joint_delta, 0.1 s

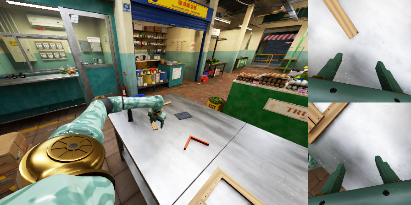R joints 31 61 -21 120 112 -118 18, 423 -324 136, 10 18 -98, 87 -50 0, 64. L joints 73 74 -72 88 98 -92 65, 497 532 117, 14 18 -97, 38 -92 -12, 72. Torso joints 288. Base. Head 54 27. Camera 140 74 592, 52 72 -46, 81 -59 0

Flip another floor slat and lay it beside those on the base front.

L500480503428455518597500
